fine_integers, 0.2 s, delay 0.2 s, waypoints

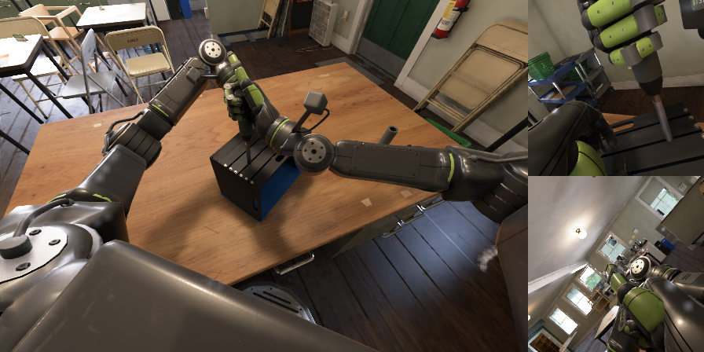R 377 240 398, -32 94 10, 94 31 16, 0, tips 64 95 80, 22 34 63, 6 32 58, -12 29 54, -28 42 70. L 475 189 233, -29 -24 -93, 6 96 -27, 3, tips 18 -34 107, 18 -60 108, 7 -43 74, -10 -40 66, -21 -39 60. Base. Camera 93 27 608, 56 20 -81, 35 -94 0
37654,24020,39767,-8103,-13567,-11219,0,6442,9500,7998,2172,3393,6272,554,3166,5813,-1154,2876,5393,-2817,4164,7000,47499,18889,23295,-1477,-28283,3815,267,1777,-3405,10679,1809,-5994,10777,661,-4350,7422,-988,-4016,6621,-2118,-3906,5970,0,0,0

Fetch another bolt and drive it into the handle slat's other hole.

37467,23919,41291,-8075,-13680,-11214,0,6393,9521,8003,2173,3619,6266,535,3527,5611,-1197,3177,4986,-2830,4225,6851,45187,17159,23332,-1477,-28282,3813,272,1775,-3407,10580,1874,-5936,10856,655,-4366,7369,-989,-4018,6620,-2099,-3908,5918,-2,38,-3
